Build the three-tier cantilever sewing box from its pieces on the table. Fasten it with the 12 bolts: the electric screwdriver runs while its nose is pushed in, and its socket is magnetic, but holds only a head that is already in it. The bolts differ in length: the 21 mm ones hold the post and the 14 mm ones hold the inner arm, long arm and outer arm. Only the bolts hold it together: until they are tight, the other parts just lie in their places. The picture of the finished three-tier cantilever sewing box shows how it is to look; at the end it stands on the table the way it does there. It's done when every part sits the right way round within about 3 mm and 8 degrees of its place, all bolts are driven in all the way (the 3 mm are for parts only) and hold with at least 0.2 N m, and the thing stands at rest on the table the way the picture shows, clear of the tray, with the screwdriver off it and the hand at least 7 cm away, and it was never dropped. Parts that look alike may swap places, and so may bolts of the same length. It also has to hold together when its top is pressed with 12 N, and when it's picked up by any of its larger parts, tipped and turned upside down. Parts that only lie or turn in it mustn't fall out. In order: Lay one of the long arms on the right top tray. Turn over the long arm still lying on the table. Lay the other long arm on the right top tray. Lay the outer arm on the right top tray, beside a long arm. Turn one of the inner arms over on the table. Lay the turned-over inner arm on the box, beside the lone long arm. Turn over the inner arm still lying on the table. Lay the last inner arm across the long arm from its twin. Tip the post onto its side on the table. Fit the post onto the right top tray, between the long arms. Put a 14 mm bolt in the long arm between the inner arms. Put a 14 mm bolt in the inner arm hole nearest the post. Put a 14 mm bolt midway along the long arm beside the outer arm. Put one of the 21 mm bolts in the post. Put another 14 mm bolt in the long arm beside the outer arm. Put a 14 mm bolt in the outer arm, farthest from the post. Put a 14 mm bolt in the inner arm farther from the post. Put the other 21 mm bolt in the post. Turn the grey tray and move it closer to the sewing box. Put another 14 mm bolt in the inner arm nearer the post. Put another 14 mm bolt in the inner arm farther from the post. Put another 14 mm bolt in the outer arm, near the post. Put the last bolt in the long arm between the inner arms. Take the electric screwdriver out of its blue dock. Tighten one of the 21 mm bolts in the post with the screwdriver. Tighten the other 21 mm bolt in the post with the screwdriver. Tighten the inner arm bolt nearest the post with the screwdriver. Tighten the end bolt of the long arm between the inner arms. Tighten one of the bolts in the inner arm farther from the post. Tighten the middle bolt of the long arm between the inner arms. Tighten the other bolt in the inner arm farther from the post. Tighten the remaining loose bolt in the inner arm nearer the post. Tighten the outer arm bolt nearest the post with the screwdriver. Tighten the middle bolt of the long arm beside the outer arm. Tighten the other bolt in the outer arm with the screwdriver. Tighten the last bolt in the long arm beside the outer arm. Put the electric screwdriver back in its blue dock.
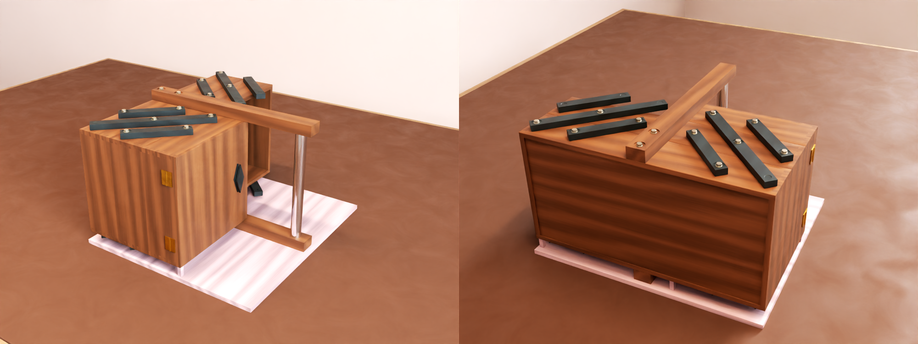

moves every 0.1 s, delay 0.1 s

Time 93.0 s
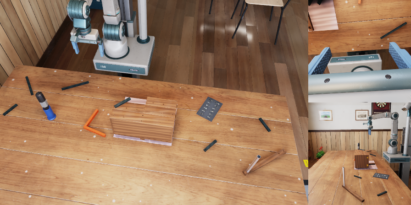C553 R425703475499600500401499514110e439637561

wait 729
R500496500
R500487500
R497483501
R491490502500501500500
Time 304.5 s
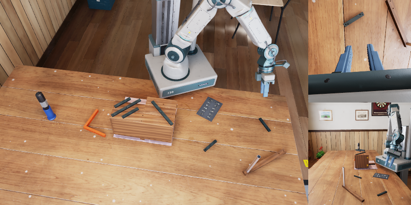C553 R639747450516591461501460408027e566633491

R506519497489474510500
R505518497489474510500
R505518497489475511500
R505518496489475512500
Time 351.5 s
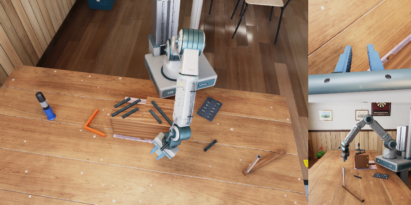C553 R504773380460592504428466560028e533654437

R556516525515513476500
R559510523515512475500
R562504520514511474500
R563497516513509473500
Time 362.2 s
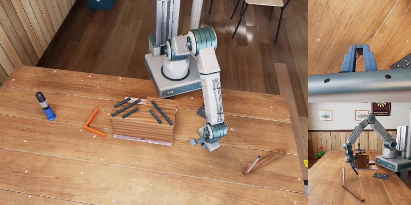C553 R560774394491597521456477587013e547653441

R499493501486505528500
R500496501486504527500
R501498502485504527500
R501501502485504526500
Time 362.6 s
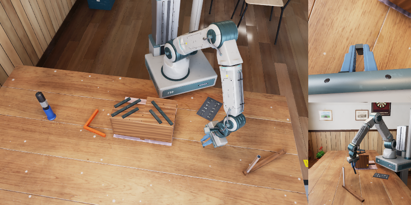C553 R559771394457590505471481594013e567653449

R502503503484504526500e551528514
R502505502485503524500
R502507501487502520500
R503507500491501514500
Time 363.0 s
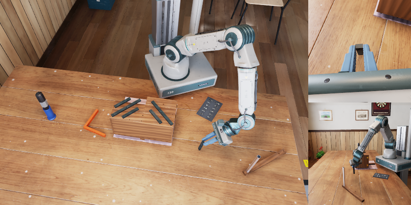C553 R560771395429569490481494598013e587662456

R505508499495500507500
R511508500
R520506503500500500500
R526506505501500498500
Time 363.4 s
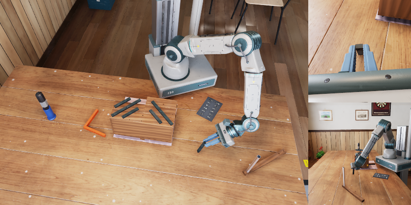C553 R562774395420559485482500598013e596670458

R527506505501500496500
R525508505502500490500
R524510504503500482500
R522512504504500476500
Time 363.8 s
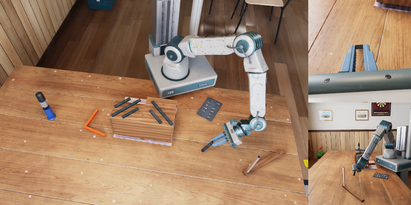C553 R573777397424563486482500598013e597672458

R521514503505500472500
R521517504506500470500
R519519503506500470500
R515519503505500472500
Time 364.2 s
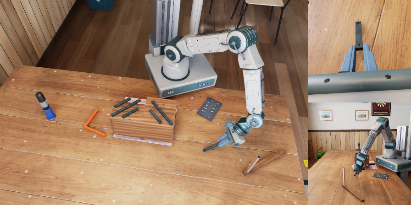C553 R583784399456589492481499598013e583661453

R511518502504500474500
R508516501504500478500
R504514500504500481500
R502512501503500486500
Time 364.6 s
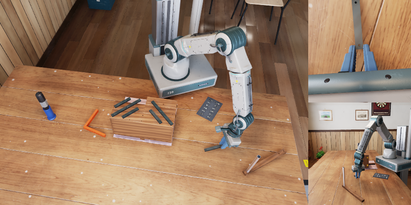C553 R587790400484599497481500598013e572659446

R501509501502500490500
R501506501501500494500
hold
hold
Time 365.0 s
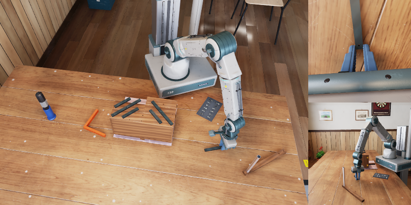C553 R588794400499600500481499598013e563660440

hold
hold
R499501500500500500514
R499501500500500500512
hold
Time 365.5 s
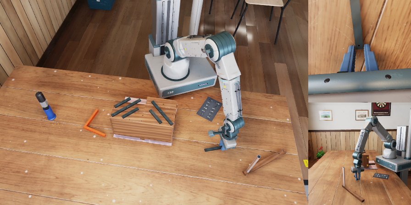C553 R588794400500600500481500598027e563660440

R500500500
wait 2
R498499499
R491497498e490498498
R483496497
R477497497
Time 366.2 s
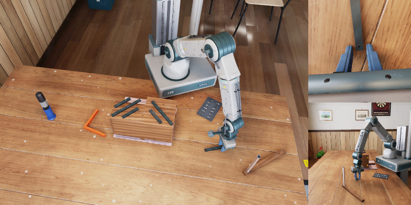C553 R586793399500600500481500598025e560659439

R476500497
R480502496
R486503497
R493502499
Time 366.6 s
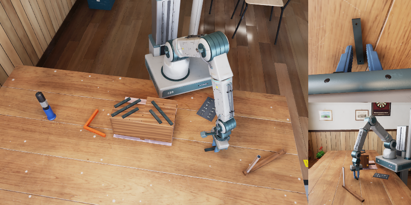C553 R578793398500600500481500598025e556658438

hold
hold
R500500500500500500475
hold
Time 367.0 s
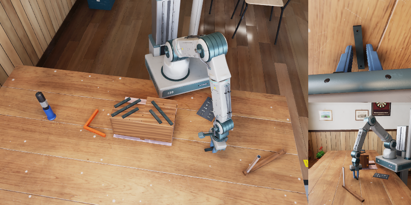C553 R576794398500600500481500598022e555658438

hold
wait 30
R499498500
R499488500500501500500
R498475501500503500500
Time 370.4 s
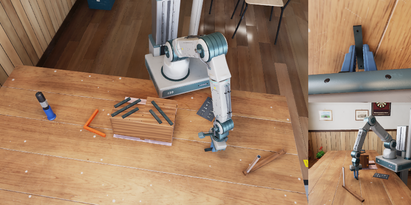C553 R576793398500600500481500598012e555658438

R494461504500509500500
R487453507500515500500
R480450510500520500500
R475452513500521500500
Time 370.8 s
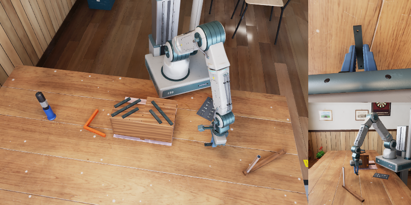C553 R574780399500600500492500600012e551649446

R471454516501521500500
R468456517501520500500e478473539
R465459518500520500500
R464462519500521500500
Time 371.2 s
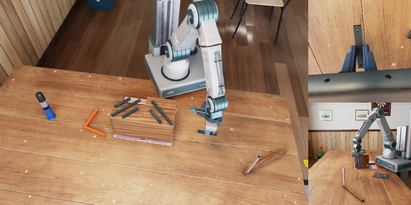C553 R562761405500600500521500598012e544637462

R462466521501521500500
R460468522501521500500
R458471522500520501500
R457474523500520501500
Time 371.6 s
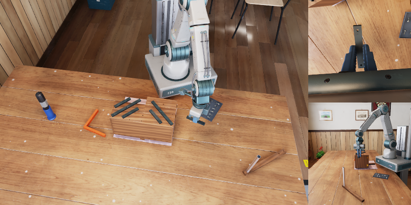C553 R547746413501600500549500587012e536629479

R455480524500520500500
R454487525501520500500
R458496523501518500500
R464505520500515501500
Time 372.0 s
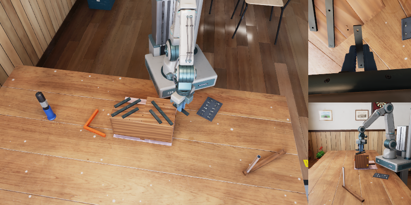C553 R526738424501600500574500568012e530626496

R475515514500511501500
R484519508500506500500
R493518503
R497514501
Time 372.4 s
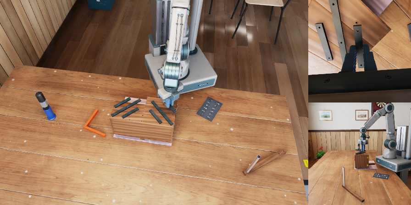C553 R517742429501600500582500557012e529626495

R499507500500500501500
hold
hold
hold
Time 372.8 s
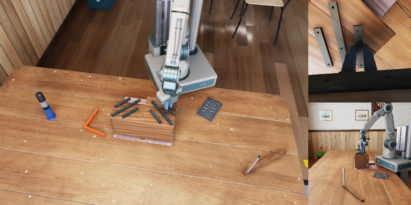C553 R517746429500600500582500557012e529626492

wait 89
R500503501
R500506502500501499500
R499507501
R499505500
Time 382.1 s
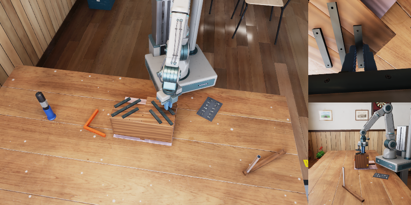C553 R517748429501600500582499557012e529626491

R500504500
R500504500
R500503500
hold
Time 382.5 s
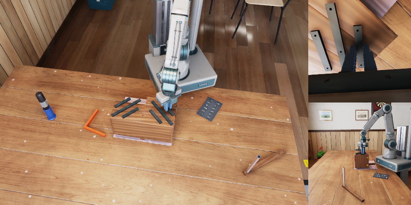C553 R516749429501600500582499557012e529626490

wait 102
R500501500
R500500500
R500500501501500500515
R500499501500500500510
R500499500500500500500
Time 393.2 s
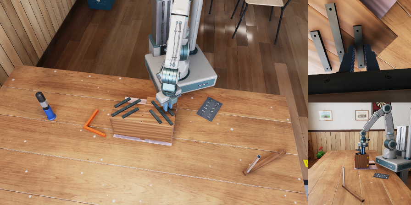C553 R516749429501600501582499557023e529626490

hold
hold
hold
R500496500
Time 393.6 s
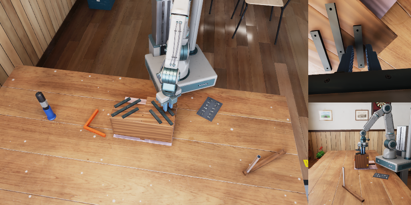C553 R516749429501600500582499557022e529626490

R500486500
R502478495500497500500
R507477486499492500500
R512482476498485499500
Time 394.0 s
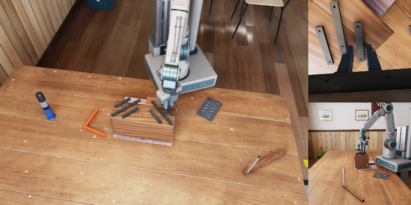C553 R517743428501600500581499559022e529626493

R516488470496477499500
R519491468495472499500
R521494467494471499500
R522496467494471499506
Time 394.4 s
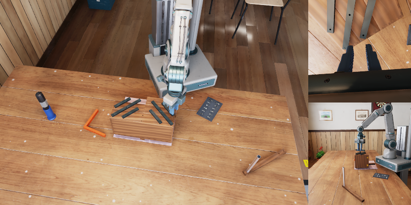C553 R524738416503600495558502582022e530626491

R523497469494470500500
R525497470494470500500
R526497471494471501500
R527498471493471501505
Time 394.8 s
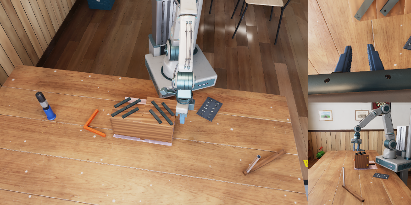C553 R535736402507599488515510598028e532628482

R528499472493471502500
R529499474493471502500
R529500475492471503500
R530500476492471503505
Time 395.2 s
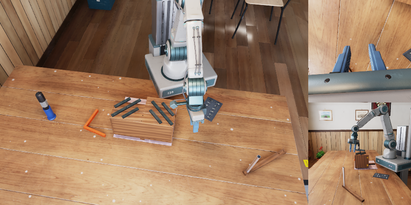C553 R546736392509598483479519596033e534629478

R531501477492471504500
R532501478492472504500
R533501479491472504500
R533501480491472505508
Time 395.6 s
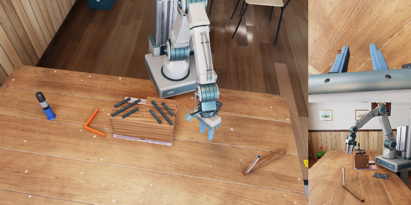C553 R559736383512596477442526578038e536632472

R534501480491472506500
R535502481491472506500
R535502483491472506500
R535502484491472507500
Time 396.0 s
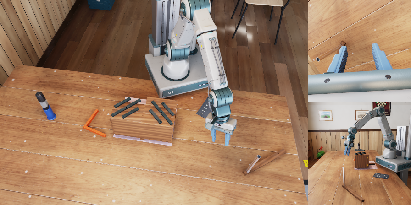C553 R573737376515594470415528545046e538634466

R536502485490472508500
R537503487490473508500
R537503489490473508500
R537503489490474508500
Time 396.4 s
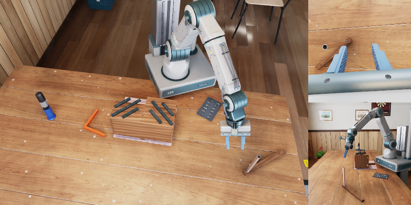C553 R588738370518592464402521506046e542638460

R536504490489474509500
R536505491489475509500e511509488
R533505493491478508500
R531505494493483507500
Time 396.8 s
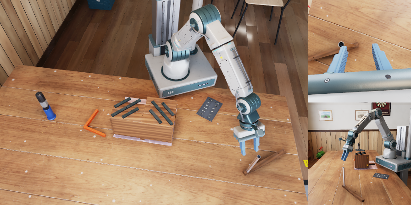C553 R603740367521588458405507468046e547641455

R529506496495488505500
R525507498497493502500
R516508498
R509507498499500500500
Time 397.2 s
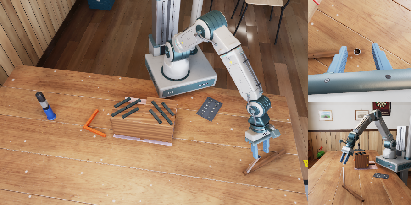C553 R613742366522587456411500454046e553645452

hold
hold
hold
hold
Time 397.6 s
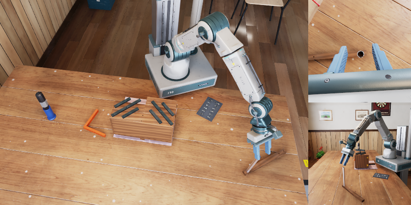C553 R615744365522587455411499454046e555646451

hold
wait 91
R500501500
R500507500
R500514500500500500497
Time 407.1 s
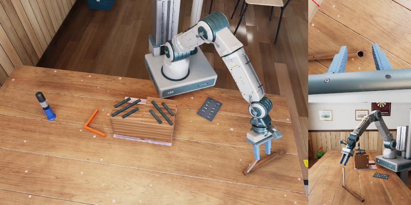C553 R615744365522587455411499454046e555646451

R500519500
R500518501500499500497
R500516501
R499512500500500500497
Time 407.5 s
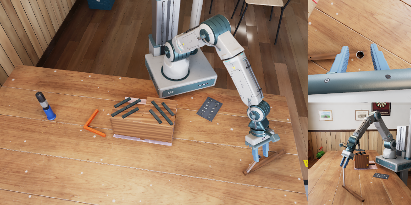C553 R615750365522587456411499454040e557649449

R500507500
R500502500500500500497
R500500500
R500500500500500500497
